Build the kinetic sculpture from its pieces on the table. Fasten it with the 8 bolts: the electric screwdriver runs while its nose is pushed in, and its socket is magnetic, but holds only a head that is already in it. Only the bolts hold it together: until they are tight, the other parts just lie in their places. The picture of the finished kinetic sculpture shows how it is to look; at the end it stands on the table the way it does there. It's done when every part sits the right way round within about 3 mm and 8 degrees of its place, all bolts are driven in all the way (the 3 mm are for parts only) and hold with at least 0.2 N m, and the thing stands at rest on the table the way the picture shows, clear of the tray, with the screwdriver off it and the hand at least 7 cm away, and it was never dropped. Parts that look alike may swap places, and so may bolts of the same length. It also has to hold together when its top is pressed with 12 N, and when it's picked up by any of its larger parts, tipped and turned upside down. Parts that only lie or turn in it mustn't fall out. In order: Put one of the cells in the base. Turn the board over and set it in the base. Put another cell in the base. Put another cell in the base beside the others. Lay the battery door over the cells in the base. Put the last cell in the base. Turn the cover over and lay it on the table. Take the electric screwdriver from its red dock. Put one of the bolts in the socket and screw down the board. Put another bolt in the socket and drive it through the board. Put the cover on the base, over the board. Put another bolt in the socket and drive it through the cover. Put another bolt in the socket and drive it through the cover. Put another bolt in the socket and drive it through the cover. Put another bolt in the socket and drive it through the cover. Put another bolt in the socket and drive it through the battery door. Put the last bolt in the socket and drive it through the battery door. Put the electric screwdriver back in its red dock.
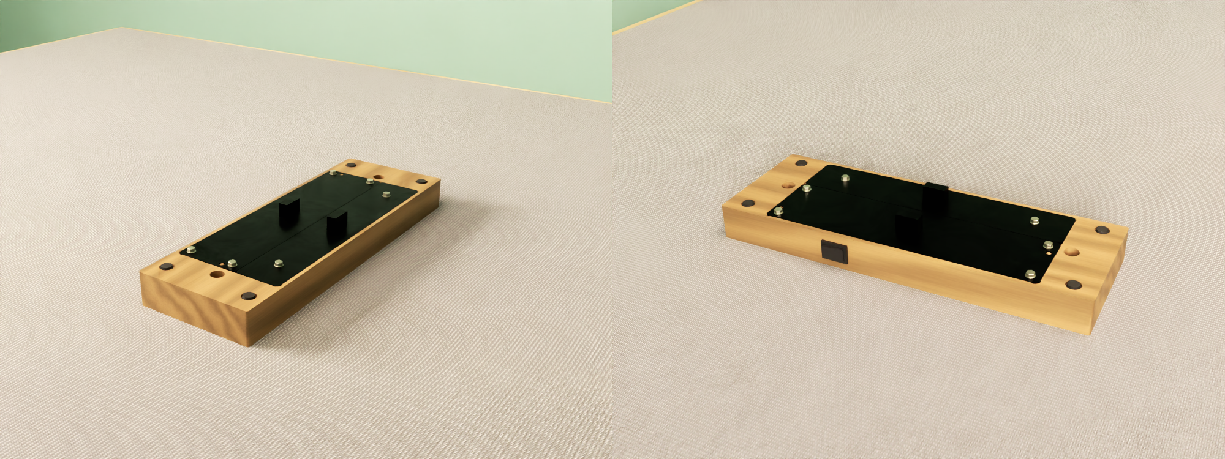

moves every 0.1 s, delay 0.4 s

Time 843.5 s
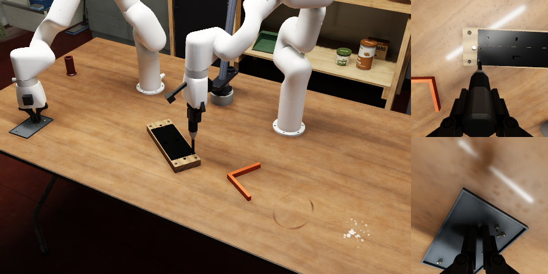C536 R330760638501600495599500511008e401637685 L490719578494600497453500588030e584623626

hold
hold
hold
L503506501
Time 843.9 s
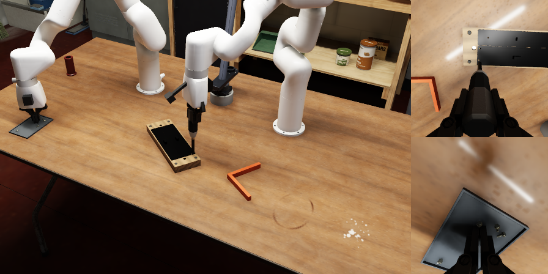C536 R330760638501600495599500511002e401637685 L490719578494600497453499588030e584623626

hold
R500500501
R500498500
R500495500
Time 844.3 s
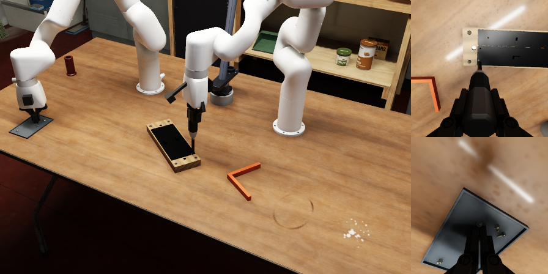C536 R330760638501600495599500511002e401637685 L490719578494600497453499588030e584623626

R499492500 L503506502
R499491500
R500492500
R500494499 L502506501
